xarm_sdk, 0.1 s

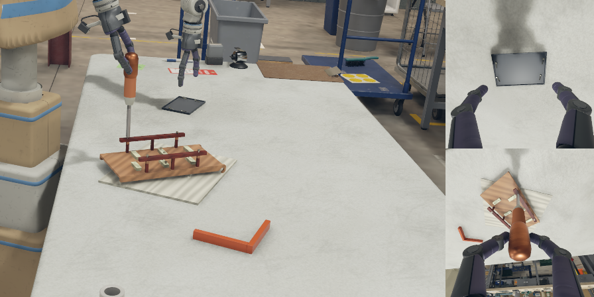R 389 -141 259, 40 10 -91, -14 99 4, 29, tips 0 -24 145, 0 22 146. L 385 384 99, 0 0 -100, 6 100 0, 114, tips 0 66 146, 0 -65 147. Base. Camera 1027 -1787 739, -21 91 -36, 96 26 9
right.set_servo_cartesian([389.0, -140.6, 258.8, 177.3, 23.9, -173.1])
right.set_gripper_position(193)
right.move_thumb(0.0, -23.7, 145.1)
right.move_index(0.0, 21.6, 145.6)
left.set_servo_cartesian([384.7, 384.3, 99.3, 179.7, -0.1, 176.3])
left.set_gripper_position(771)
left.move_thumb(0.0, 66.0, 146.3)
left.move_index(0.0, -64.9, 146.8)
base.move(0.0, 0.0, 0.0)

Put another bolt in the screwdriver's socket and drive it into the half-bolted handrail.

right.set_servo_cartesian([389.5, -140.9, 260.2, 177.3, 23.7, -173.1])
right.set_gripper_position(92)
right.move_thumb(0.0, 0.0, 135.3)
right.move_index(0.0, -12.6, 129.6)
left.set_servo_cartesian([384.8, 384.3, 99.3, 179.7, -0.1, 176.3])
left.set_gripper_position(767)
left.move_thumb(0.0, 65.0, 146.2)
left.move_index(0.0, -64.9, 146.9)
base.move(0.0, 0.1, 0.0)
